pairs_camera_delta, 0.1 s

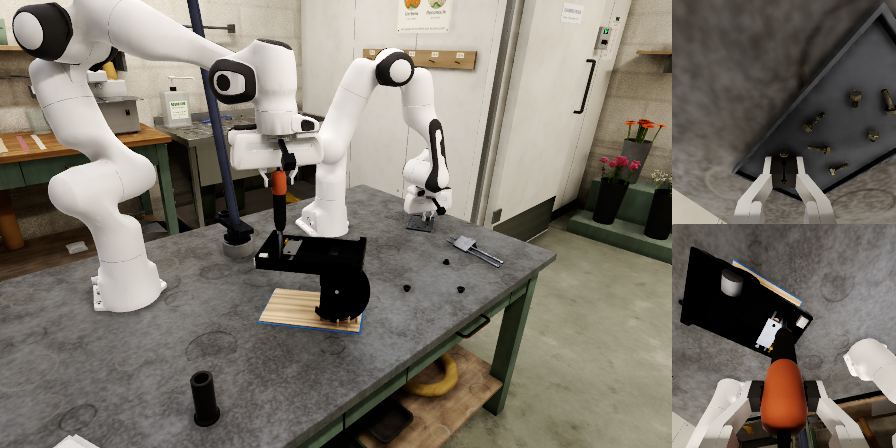R -129 -98 897, -2 91 40, -93 12 -34, 34. L 371 -25 1635, -2 91 41, -94 12 -31, 2. Camera 649, 2 -91 -41

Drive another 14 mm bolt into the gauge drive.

R: position x=-1 y=+4 z=+2 rotation rx=+0.0 ry=+0.1 rz=-0.1 grip=-34 | L: position x=+0 y=+0 z=+0 grip=-2
